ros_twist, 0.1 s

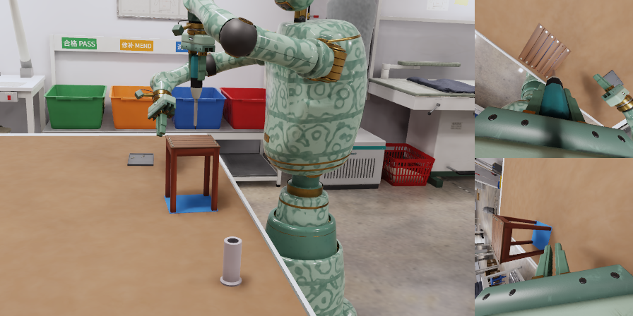R 499 -91 167, 7 71 -70, 49 -63 -60, 7. L 408 93 385, 0 -1 -100, 45 -89 1, 34. Base. Camera 620 1620 588, -21 -94 -28, -98 21 5

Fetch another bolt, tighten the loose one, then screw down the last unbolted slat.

right_twist: {linear: {x: 0.030, y: -0.165, z: -0.082}, angular: {x: -0.26, y: 1.13, z: -1.39}}
right_gripper: {position: 0.009}
left_twist: {linear: {x: -0.116, y: 0.108, z: 0.010}, angular: {x: 0.00, y: 0.00, z: 0.00}}
left_gripper: {position: 0.000}
cmd_vel: {linear: {x: 0.000, y: 0.000}, angular: {z: 0.00}}
